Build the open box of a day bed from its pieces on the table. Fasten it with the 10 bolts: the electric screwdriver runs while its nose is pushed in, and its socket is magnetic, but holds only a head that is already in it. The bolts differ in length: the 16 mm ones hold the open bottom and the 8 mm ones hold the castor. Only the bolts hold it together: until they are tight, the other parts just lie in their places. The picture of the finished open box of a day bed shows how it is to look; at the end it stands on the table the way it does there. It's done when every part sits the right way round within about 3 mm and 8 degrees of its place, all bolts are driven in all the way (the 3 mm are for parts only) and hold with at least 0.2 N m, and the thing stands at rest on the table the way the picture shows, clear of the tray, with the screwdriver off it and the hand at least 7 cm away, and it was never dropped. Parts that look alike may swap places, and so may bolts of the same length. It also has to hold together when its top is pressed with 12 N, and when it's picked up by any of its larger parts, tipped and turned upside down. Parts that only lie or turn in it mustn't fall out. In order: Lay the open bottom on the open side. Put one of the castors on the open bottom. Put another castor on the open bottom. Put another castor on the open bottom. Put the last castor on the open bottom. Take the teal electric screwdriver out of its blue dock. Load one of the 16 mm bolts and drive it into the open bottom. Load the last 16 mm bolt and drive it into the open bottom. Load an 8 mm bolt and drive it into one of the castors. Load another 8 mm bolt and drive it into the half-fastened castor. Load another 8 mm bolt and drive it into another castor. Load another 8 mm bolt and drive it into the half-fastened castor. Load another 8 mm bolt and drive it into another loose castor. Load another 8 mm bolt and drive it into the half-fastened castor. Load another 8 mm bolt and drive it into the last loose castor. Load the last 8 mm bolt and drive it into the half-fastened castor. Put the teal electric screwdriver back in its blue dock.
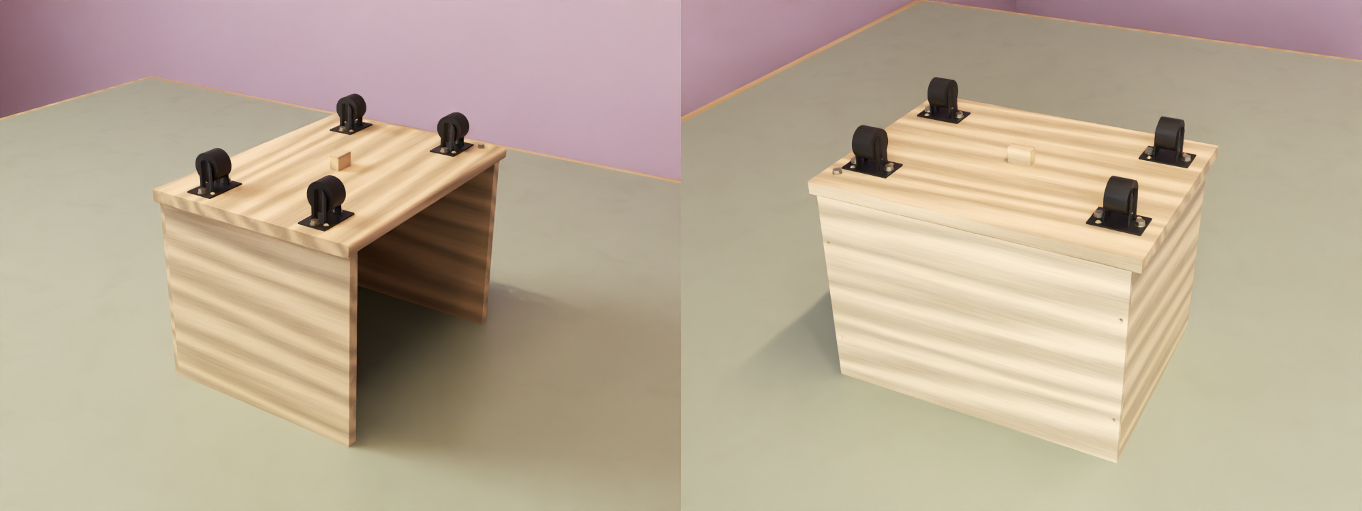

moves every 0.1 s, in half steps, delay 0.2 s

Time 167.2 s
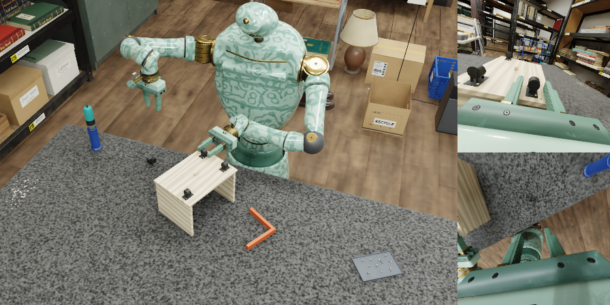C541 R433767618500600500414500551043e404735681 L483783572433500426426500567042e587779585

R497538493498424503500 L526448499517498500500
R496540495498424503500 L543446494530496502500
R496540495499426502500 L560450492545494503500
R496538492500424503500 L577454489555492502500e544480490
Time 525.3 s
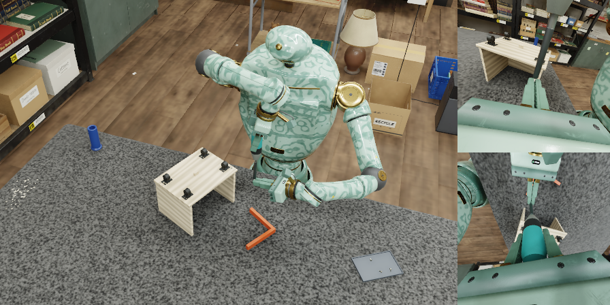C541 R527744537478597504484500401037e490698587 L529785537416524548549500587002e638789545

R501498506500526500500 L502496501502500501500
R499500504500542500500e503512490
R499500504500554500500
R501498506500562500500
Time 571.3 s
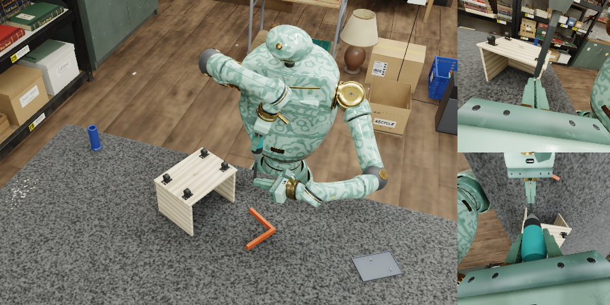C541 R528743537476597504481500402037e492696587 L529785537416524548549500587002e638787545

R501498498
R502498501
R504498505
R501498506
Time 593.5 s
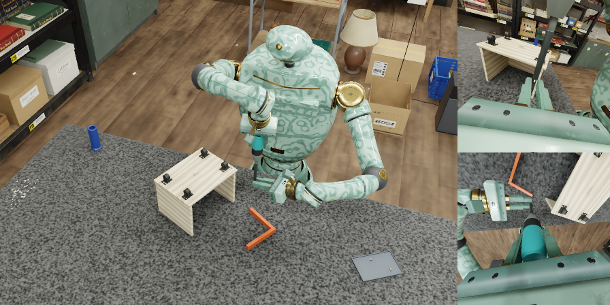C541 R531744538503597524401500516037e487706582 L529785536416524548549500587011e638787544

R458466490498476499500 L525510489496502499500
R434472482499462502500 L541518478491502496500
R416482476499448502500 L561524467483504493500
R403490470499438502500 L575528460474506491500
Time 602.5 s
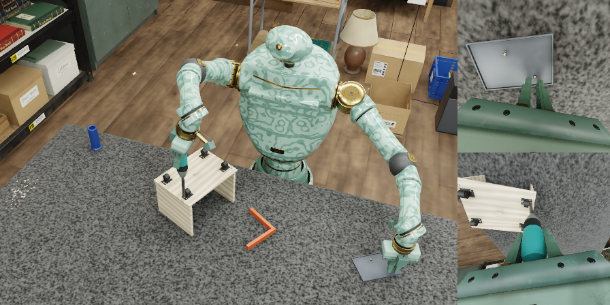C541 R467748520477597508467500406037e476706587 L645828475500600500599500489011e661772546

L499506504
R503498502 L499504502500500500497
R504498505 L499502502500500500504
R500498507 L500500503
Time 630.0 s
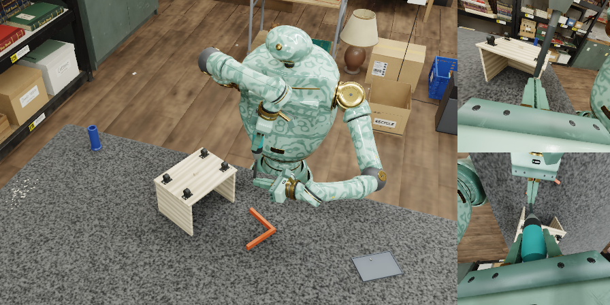C541 R528743537476597503484499401037e492696588 L529785537416524548549500587002e637789545

R504498505
R501498506
R495498504
R498498499
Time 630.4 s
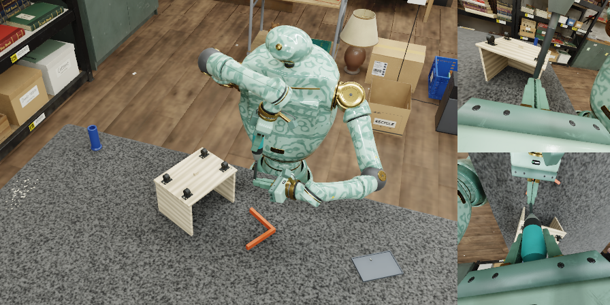C541 R528744537476597503484499401037e492696588 L529785537416524548549500587002e637789545

R502498497
R506498502
R505498506498504499500
R501498506498520499500
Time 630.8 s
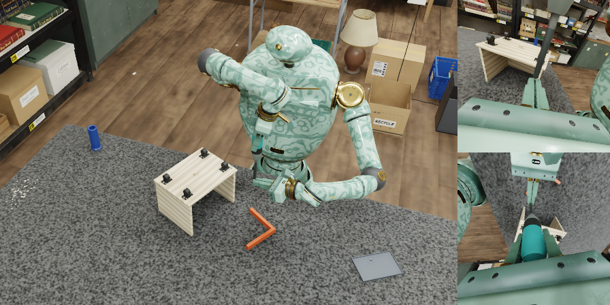C541 R528744537476597504484500401037e492696588 L529785537416524548549500587002e638789545

R499498504501538498500
R500500503501552498500
R502500504501560498500
R503500507500564500500
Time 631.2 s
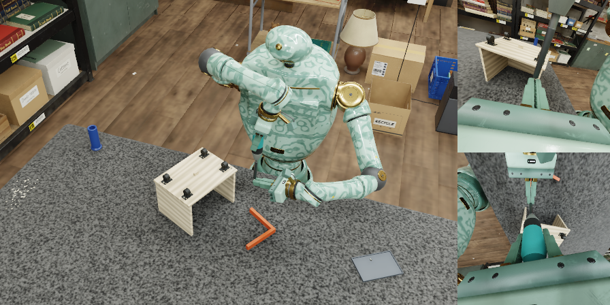C541 R528744538477597508465499406037e493697587 L529785537416524548549500587002e637789545

R505498506500568500500
R505498506500572500500
R506498505500572500500
R505498504498572499500
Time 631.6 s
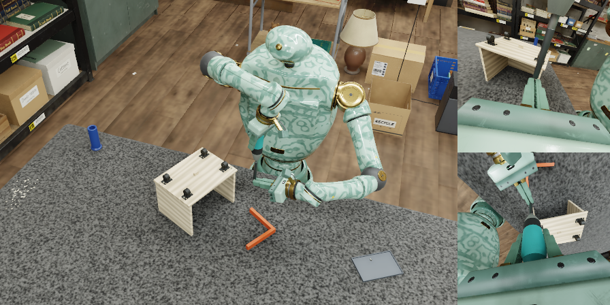C541 R529744538483597518426499433037e493699585 L529785537416524548550500587002e637789545

R505498504500570497500
R505498504501564498500 L500498503
R506498502500556500500
R506498502500548500500
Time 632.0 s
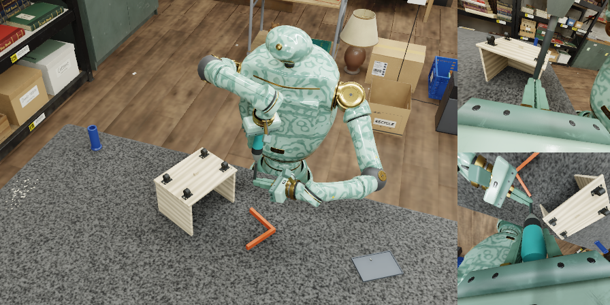C541 R530744539495597524402500479037e490702584 L529785537416524548549500587001e638789545

R503498502500538500500
R502498501500528500500
R502498501500516500500
R502498501500508500500
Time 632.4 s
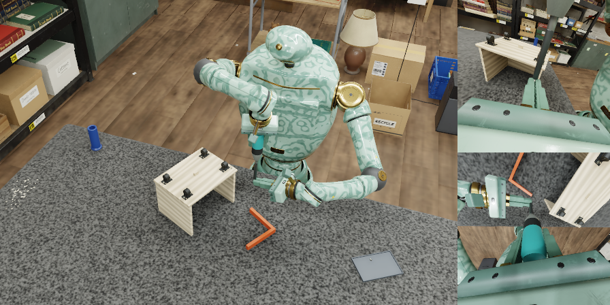C541 R531744539501597524400499509037e488704583 L529785537416524548549500587001e638789545

hold
hold
hold
hold
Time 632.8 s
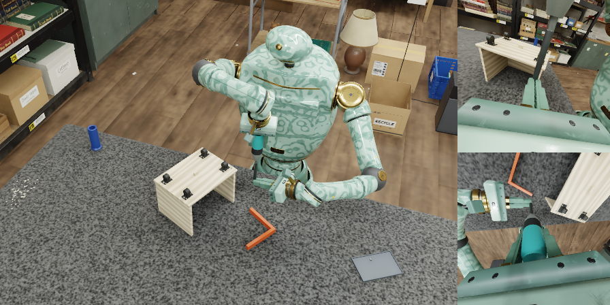C541 R531745539504597524401499516037e487704583 L529785537416524548549500587001e638789545

hold
hold
hold
hold
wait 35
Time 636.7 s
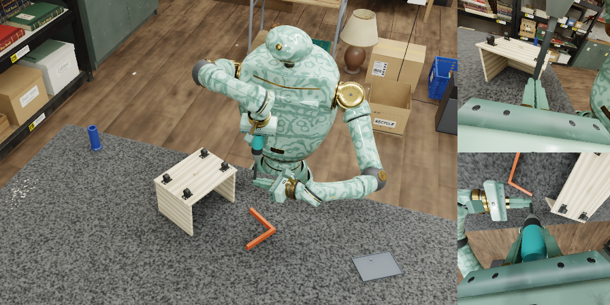C541 R531745539504597524401499516037e487704583 L529785537416524548549500587001e638789545

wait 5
L499500502500500500514
L499500502500500500510
hold
L502498501
R500494503
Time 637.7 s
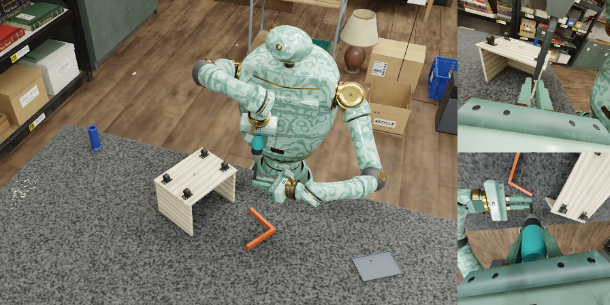C541 R531745539504597524401499516037e487704583 L529785537416524548549500587011e637789545

R499488502
R494478505498496499500 L503500500
R482472512498486499500 L510502497
R464470519500472500500 L519508494494502501500
R443474531500456500500 L534514487483504503500
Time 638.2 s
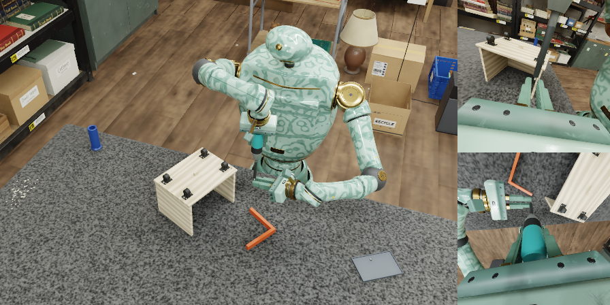C541 R530742539504597524401500514036e486702585 L529785537416524548549500587011e638789545

R428482539499440502500 L549520483468510507500
R413490546499430502500 L563524481447518511500
R413496546500428500500 L573528481428526515500
R421504542500436500500 L578528480417534516500
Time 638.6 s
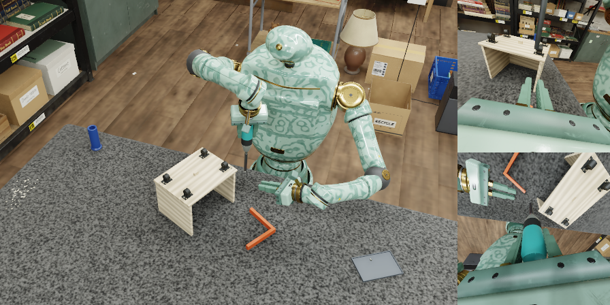C541 R517738546495597523402500478037e477696593 L538789534417529548554516583011e644788547

R435510535500446500500 L581528480410540516500
R458518524502464501500e459510522 L581526480411546517500e531496512
R477524515502480501500 L583526481412552516500
R491528509500492500500 L583528481415556513500
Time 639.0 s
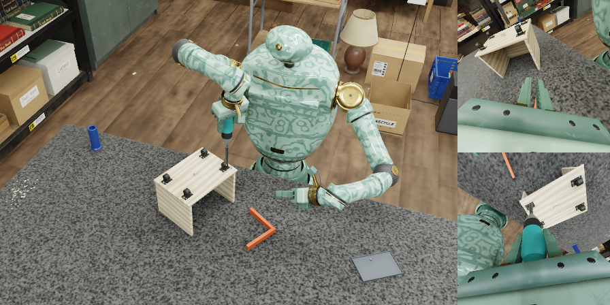C541 R501740554486597518420500440037e466696602 L554795529424548544565563542011e652787549

R499524504 L583528481417560512500
R502516504 L583526481420564512500e524500515
R503508502 L584526479423568508500
L585526477427574506500
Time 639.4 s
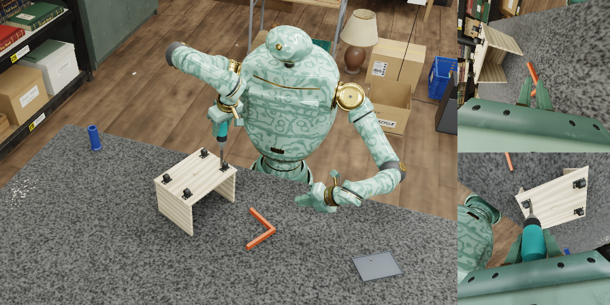C541 R499746555484597518424500435037e463699601 L572801525435566538560575471011e658786553

L585526475430578504500
L583524474434580502500e511504513
L583524471437582499500
R499498502 L582524468441586497500
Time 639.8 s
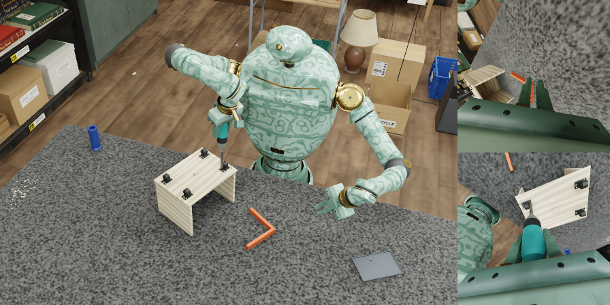C541 R500747555485597518424500435037e463699601 L589807520449581530524546415011e662786556

L580526464445590495500e512494504
L578524460451590492500e516484499
R502496501 L566520463461578492500e516480499
L538510478477544494500
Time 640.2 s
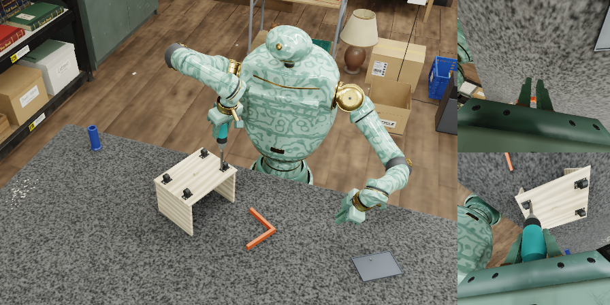C541 R500747555485597518424500435037e462700601 L606812513466592520466508406011e665785557

hold
hold
L499498502500500500500
hold
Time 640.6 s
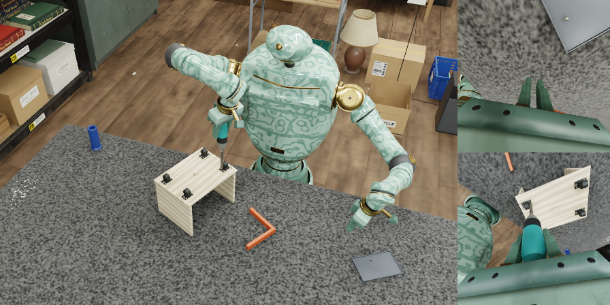C541 R500747555485597518424500435037e463699601 L613814509475596515441497419011e666784557

hold
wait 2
L510502493494514498500
L535510468481550492500e499494492
L555518448472580487500e495490486
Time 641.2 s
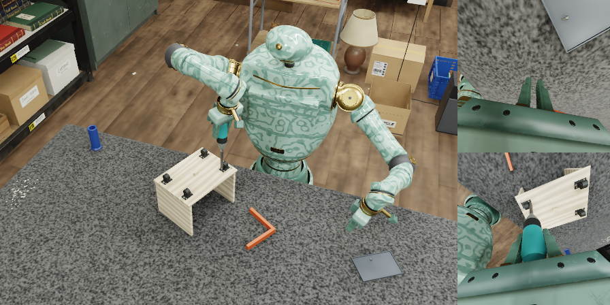C541 R500747555485597518424500435037e463699601 L613814509475596515440497420011e666784557

L559522439472592485500e488494486
L555524441473588483500e481506489
L545528448480574483500e479514492
L535532458485556487500
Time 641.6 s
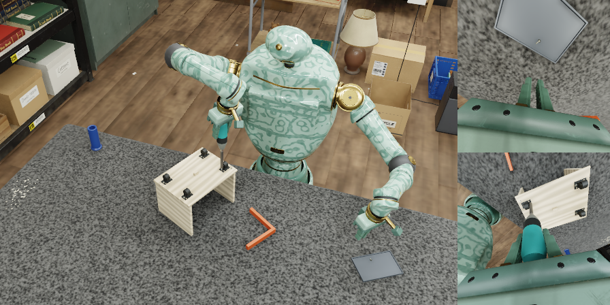C541 R500747555484597518424500435037e463699601 L624818498490599507406493465011e663783554

L520534472491534491500
L512532487496516495500
L506524495497506498500
L501514498
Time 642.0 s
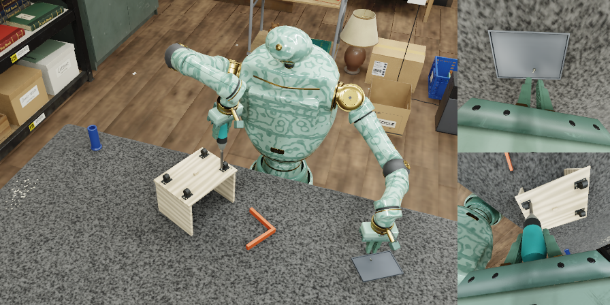C541 R500747555485597518424500435037e463700601 L630825490499600501400499500011e658787554

hold
hold
hold
hold
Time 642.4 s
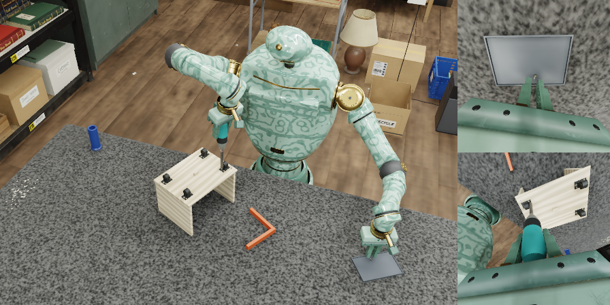C541 R500747555485597518424500435037e463700601 L631828489500600500400500502011e658789554

hold
hold
hold
hold
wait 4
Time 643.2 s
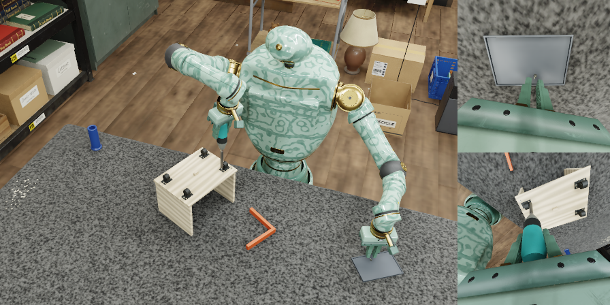C541 R500747555485597518424500435037e463700601 L631828489500600500400500502011e658789554

hold
hold
hold
hold
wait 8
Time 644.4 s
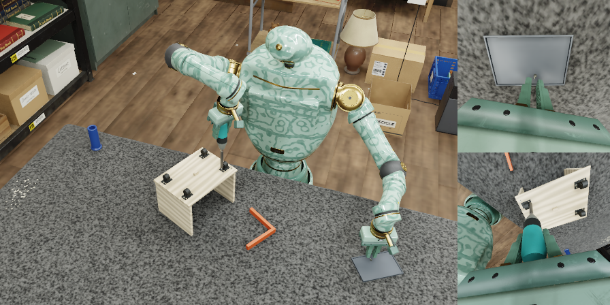C541 R500747555485597518424500435037e463700601 L631828489500600500400500502011e658789554

hold
hold
hold
hold
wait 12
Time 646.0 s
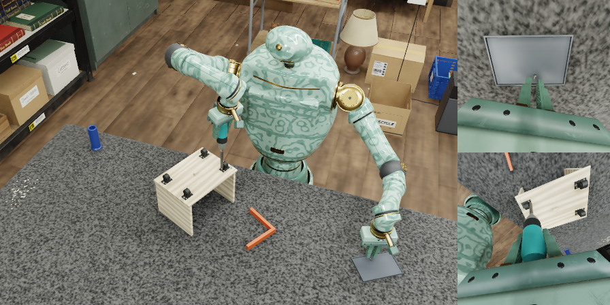C541 R500747555485597518424500435037e463700601 L631828489500600500400500502011e658789554

hold
hold
hold
hold
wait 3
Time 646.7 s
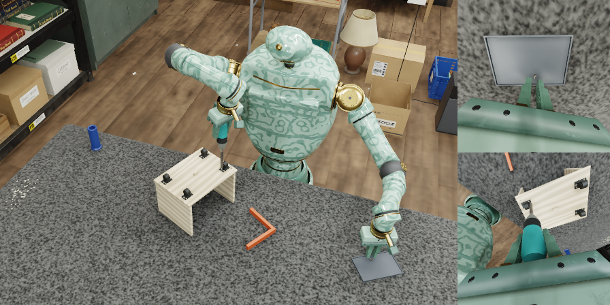C541 R500747555485597518424500435037e463700601 L631828489500600500400500502011e658789554

hold
hold
hold
hold
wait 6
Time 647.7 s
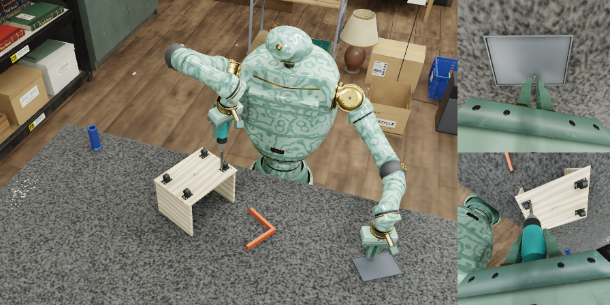C541 R500747555485597518424500435037e463700601 L631828489500600500400500502011e658789554

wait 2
R500498503
R500500503 L500500500
R502502504 L501500496500502500500
R502502504 L500502493500504500500
R500502503 L499504492500506500500
L499508494
